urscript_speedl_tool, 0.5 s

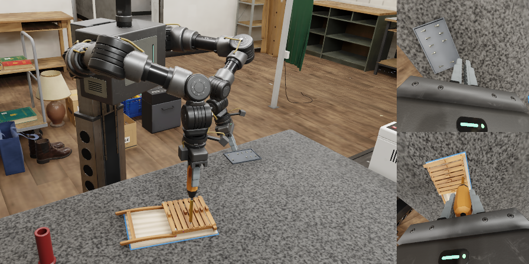R 15 619 930, 0 100 0, 30 0 -95, 31. L 192 746 1378, 42 90 -9, -19 -1 -98, 7. Base. Camera 829, 2 44 90, 100 -5 0

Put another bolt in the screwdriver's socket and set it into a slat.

speedl(in_tool([0.000, 0.000, 0.000, 0.00, 0.00, 0.00]), a=5) # right
rq_move(255) # right
speedl(in_tool([0.017, -0.052, 0.026, 0.45, -0.23, -1.16]), a=5) # left
rq_move(235) # left
set_base([0.000, 0.000, 0.000])
